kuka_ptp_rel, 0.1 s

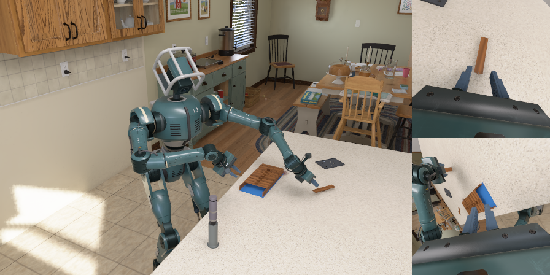R joints 79 23 -82 96 -83 52 67, 451 91 179, 0 71 -71, 0 -71 -71, 17. L joints 76 41 -91 61 -138 89 109, 586 484 74, 9 70 -71, 99 -13 -1, 41. Torso joints 344. Base. Camera 1631 -801 985, -79 48 -39, 52 85 0

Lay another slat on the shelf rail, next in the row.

L: PTP_REL {A1 -0.98, A2 -0.50, A3 -0.11, A4 -2.03, A5 -0.20, A6 -1.81, A7 -0.26}
